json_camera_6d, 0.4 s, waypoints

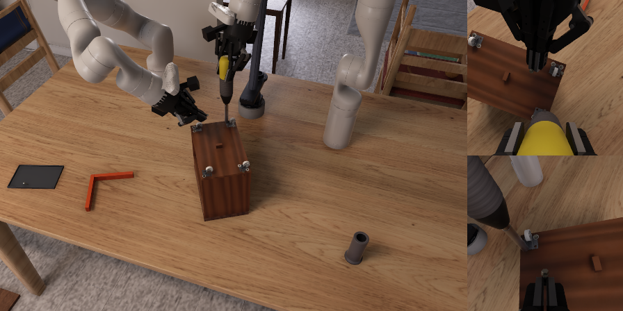R -97 -112 1092, 64 32 70, 14 85 -51, 2. L -21 -227 1061, -27 78 57, -53 -61 58, 37. Camera 967, 1 -70 -71
{"right": {"position": [-0.097, -0.112, 1.092], "rotation": [0.754, -0.423, -0.502, 0.135, 0.848, -0.512], "gripper": 0.002}, "left": {"position": [-0.021, -0.227, 1.061], "rotation": [-0.802, 0.144, -0.580, -0.533, -0.612, 0.584], "gripper": 0.037}}

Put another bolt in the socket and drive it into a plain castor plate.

{"right": {"position": [-0.061, -0.078, 1.129], "rotation": [0.631, -0.686, -0.361, 0.361, 0.672, -0.647], "gripper": 0.000}, "left": {"position": [-0.020, -0.225, 1.063], "rotation": [-0.803, 0.147, -0.577, -0.532, -0.612, 0.584], "gripper": 0.025}}
